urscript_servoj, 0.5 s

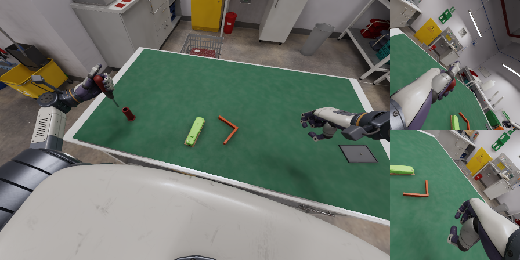R joints 78 88 -82 129 76 -51 19, 445 -311 247, 0 0 -100, 90 44 0, 9, tips 17 29 106, 18 64 108, 7 43 74, -10 40 66, -21 39 59. L joints -15 45 36 85 133 -70 8, 442 468 282, 19 -98 1, -98 -19 0, 0, tips 66 -95 79, 22 -52 89, 5 -47 86, -12 -46 83, -30 -60 85. Torso joints 724. Base. Head 15 60. Camera 115 18 659, 48 13 -87, 26 -96 0
servoj([1.3644, 1.5334, -1.4393, 2.2429, 1.3211, -0.8952, 0.3331]) # right
rq_move(230) # right
set_thumb([0.017, 0.029, 0.106]) # right
set_index([0.018, 0.064, 0.108]) # right
set_middle([0.007, 0.043, 0.074]) # right
set_ring([-0.010, 0.040, 0.066]) # right
set_little([-0.021, 0.039, 0.059]) # right
servoj([-0.2545, 0.7886, 0.6216, 1.4853, 2.3170, -1.2244, 0.1461]) # left
rq_move(255) # left
set_thumb([0.066, -0.095, 0.079]) # left
set_index([0.022, -0.052, 0.089]) # left
set_middle([0.005, -0.047, 0.086]) # left
set_ring([-0.012, -0.046, 0.083]) # left
set_little([-0.030, -0.060, 0.085]) # left
set_torso([0.724])
set_base([0.000, 0.000, 0.0000])
set_head([0.2674, 1.0486])

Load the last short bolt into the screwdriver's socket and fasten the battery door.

servoj([1.3641, 1.5345, -1.4396, 2.2431, 1.3215, -0.8941, 0.3322]) # right
set_index([0.017, 0.064, 0.108]) # right
set_middle([0.007, 0.043, 0.075]) # right
servoj([-0.2569, 0.7900, 0.6235, 1.4890, 2.3148, -1.2225, 0.1458]) # left
set_thumb([0.064, -0.096, 0.079]) # left
set_index([0.022, -0.050, 0.084]) # left
set_middle([0.005, -0.046, 0.081]) # left
set_ring([-0.012, -0.045, 0.080]) # left
set_little([-0.030, -0.059, 0.084]) # left
set_base([0.000, 0.000, 0.0001])
